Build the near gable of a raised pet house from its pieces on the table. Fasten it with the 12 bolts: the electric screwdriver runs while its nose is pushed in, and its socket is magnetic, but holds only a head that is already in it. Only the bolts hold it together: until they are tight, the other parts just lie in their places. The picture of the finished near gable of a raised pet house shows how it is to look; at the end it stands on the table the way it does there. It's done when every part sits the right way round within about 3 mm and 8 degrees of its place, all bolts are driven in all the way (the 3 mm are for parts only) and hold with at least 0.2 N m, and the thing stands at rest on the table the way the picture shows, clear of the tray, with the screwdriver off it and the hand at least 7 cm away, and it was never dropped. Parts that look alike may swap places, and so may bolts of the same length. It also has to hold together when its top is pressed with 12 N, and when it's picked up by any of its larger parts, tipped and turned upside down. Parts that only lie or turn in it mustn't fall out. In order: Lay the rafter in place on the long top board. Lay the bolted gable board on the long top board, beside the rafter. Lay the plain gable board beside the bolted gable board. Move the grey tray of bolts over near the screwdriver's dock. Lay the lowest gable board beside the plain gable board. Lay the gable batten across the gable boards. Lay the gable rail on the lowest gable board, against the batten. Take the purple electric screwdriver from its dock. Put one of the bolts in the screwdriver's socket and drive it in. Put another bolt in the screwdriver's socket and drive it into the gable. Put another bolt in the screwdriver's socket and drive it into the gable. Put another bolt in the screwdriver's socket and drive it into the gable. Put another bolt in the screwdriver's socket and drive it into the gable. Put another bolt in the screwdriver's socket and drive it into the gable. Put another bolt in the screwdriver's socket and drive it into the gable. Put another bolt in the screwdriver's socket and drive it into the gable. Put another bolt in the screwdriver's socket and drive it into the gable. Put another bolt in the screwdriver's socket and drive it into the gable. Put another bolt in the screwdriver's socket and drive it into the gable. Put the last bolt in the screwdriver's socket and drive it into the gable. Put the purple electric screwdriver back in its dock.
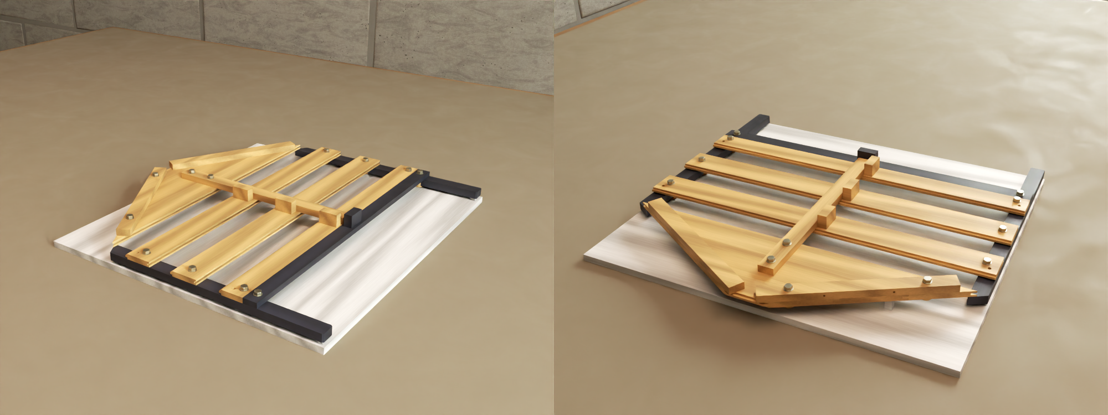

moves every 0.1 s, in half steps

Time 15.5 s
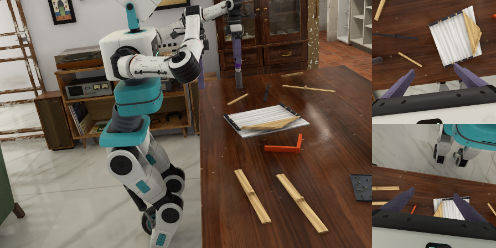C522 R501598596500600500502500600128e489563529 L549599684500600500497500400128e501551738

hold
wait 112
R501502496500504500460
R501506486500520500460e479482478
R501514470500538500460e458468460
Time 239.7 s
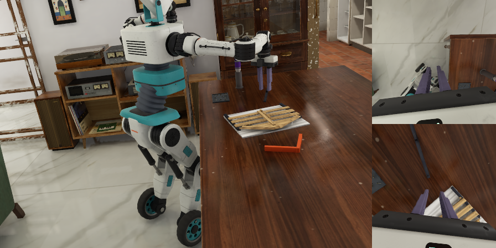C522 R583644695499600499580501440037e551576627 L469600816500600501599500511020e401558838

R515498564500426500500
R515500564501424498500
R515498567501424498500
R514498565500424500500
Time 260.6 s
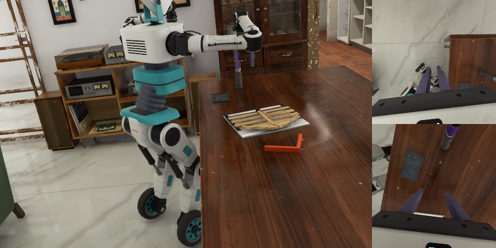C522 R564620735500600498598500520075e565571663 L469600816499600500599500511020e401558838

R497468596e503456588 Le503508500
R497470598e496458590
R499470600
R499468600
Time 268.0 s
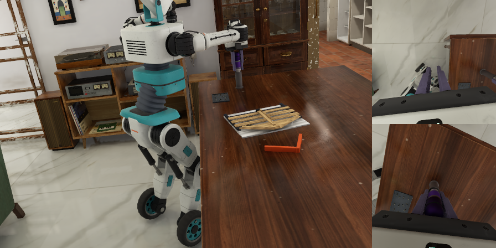C522 R560637784500600499598500520036e556571709 L469600816500600500599500511020e401558838

R500480500
R500464500
R500454500
R500452500
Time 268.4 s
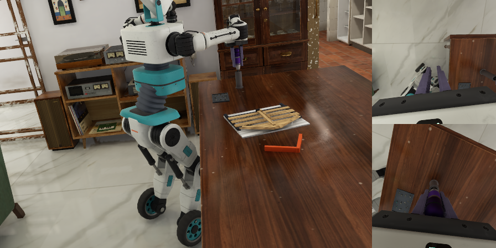C522 R560629784500600499598500520036e556568709 L469600816499600500599500511020e401558838

R500444500
R499434502
R499428502
R500430500
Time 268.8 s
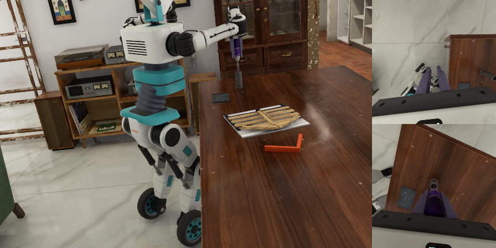C522 R560615784500600499598500520036e555561710 L469600816499600500599500511020e401558838

R503432497
R508442484
R523460456e514476460
R536476431500502500500
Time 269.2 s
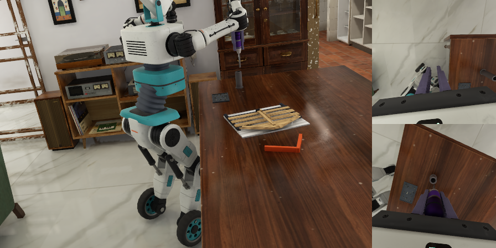C522 R564605778501600499598499519036e556555707 L469601816500600500599500511020e401558838

R540484416
R539486411500504500500e528494415
R542486410e521484414
R543484409499502502500
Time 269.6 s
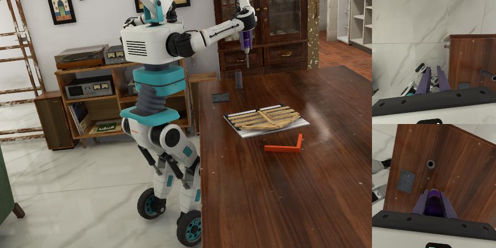C522 R573602758501600500598499517036e562553688 L469600816500600500599500511020e401559838

R543484409499502502500
R542488410499502502500
R543486416499504502500
R538486425
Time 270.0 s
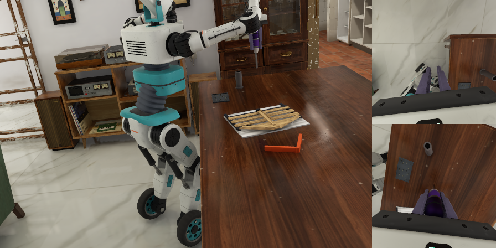C522 R583599739500600500599500515036e564554671 L469600816500600500599500511020e401558838

R530488442
R519492464
R508494484
hold
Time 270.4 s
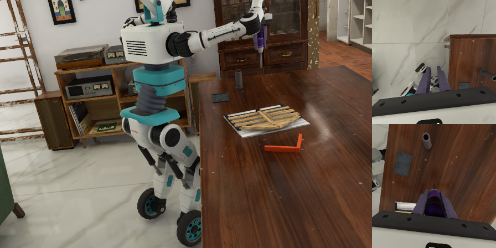C522 R586598732500600499599500515036e564554665 L469600816500600500599500511020e401558838

hold
hold
B500500501
R499498507 L494500501 B500500508
R496498520501498498500 L485500503500496500500 B500500519
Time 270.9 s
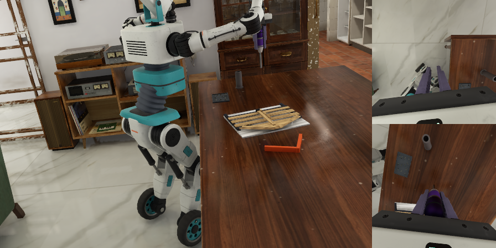C522 R586598736500600500599500517036e564554666 L466600817499600501599501513020e400558838

R493498538500492500500 L472500509500492500500 B500500532
R488498547498490499500 L464500509500490500500 B500500543
R485498550498490499500 L461500507500490500500 B500500552
R483496546501492498500 L463500504500492500500 B500500560
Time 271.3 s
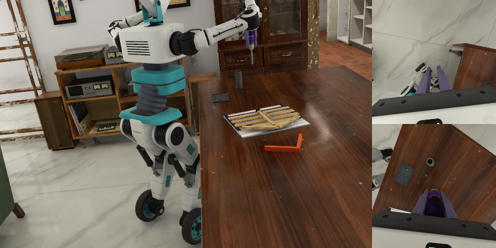C522 R577599766500600499593501537036e568553691 L443600820499600501594500534020e377560830

R484496539501492498500e490490531 L467500502500492500500 B500500567
R485498531501492498500 L472500500500492500500 B500500572
R484496526500494500500 L477500500500494500500 B500500575
R488496518500496500500 L484500497 B500500576
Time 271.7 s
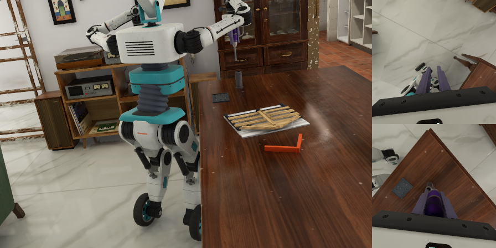C522 R556598801500600499580500561036e565552725 L413600818500600501582500558020e347561811

R492498509 L490500497 B500500575
L498500499 B500500572
R505498494 L506500499 B500500568
R513498487502502501500 L512500504500502500500 B500500561
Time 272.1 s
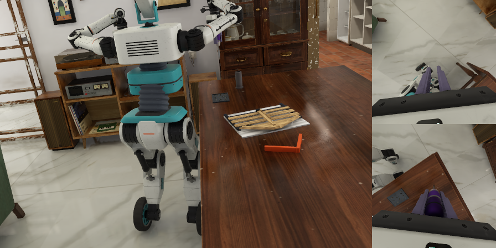C522 R534598824501600499564500577036e558552753 L390601809499600500567500574020e326561788

R520498482502506501500 L518498507500504500500 B500500552
R525498479502508501500 L524498509500506500500 B500500543
R533498475500508500500 L528500513500508500500 B500500533
R538496472500508500500 L530500517499508502500 B500500521
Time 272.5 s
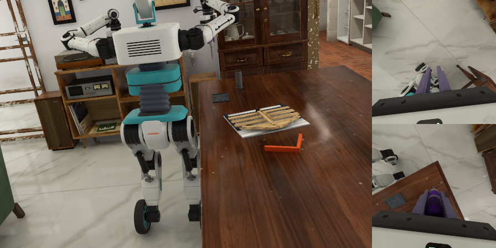C522 R525598831501600500559500581036e555553765 L383600806500600500562500578020e320560776

R541498469500510500500 L532500518499510502500e526488529 B499500508
R541498469499510502500 L535500518500510500500 B491500501
R533498472499508502500 L528498513501508498500 B477500499
R519494480 L516498503501506498500 B465500500
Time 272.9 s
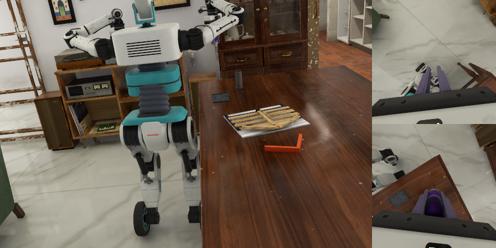C522 R532599819500600499564501577036e560554755 L389601803499600499567501575020e324559776

R506492487501502498500 L505498497 B461500501
L502500501 B469500501
R502500501 L502502504 B485500500
R505502504 L503502505 B498500496
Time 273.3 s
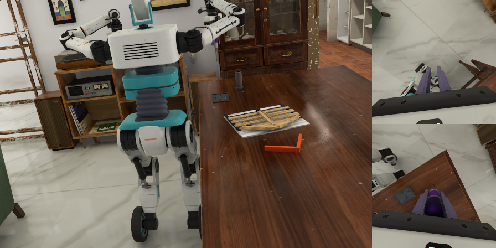C522 R531598807501600500564500577036e560554741 L388600791500600500567500574020e323559763

R508502499497502500500 L508502509499502502500 B503500489
R517498485500504500500 L515500507500504500500 B502500481
R523496478502506501500 L521498506500506500500 B500500473
R526496475502508501500 L525498507500506500500 B499500465
